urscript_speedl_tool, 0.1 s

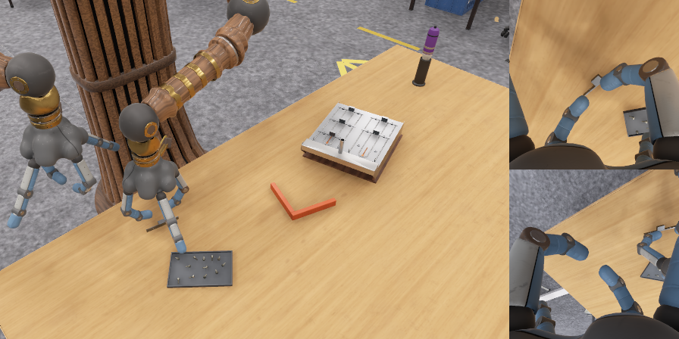R -415 701 705, -2 100 -2, 86 0 -50, 29, tips 0 -24 163, 146 0 158, 0 24 163, -143 0 160. L -241 831 743, 0 100 0, 85 0 52, 30, tips 0 25 163, 146 0 157, 0 -25 163, -146 0 158. Base. Camera 1630, 0 68 74, 100 0 0

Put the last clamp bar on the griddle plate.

speedl(in_tool([0.000, 0.000, 0.000, 0.00, 0.00, 0.00]), a=5) # right
rq_move(217) # right
set_thumb([0.000, 0.000, 0.000]) # right
set_index([0.000, 0.000, 0.000]) # right
set_middle([0.000, 0.000, 0.000]) # right
set_ring([0.000, 0.000, 0.000]) # right
speedl(in_tool([0.004, -0.003, 0.041, -0.01, -0.04, 0.00]), a=5) # left
rq_move(213) # left
set_thumb([0.000, 0.000, 0.000]) # left
set_index([0.000, 0.000, 0.000]) # left
set_middle([0.000, 0.000, 0.000]) # left
set_ring([0.000, 0.000, 0.000]) # left
set_base([0.000, 0.000, 0.00])
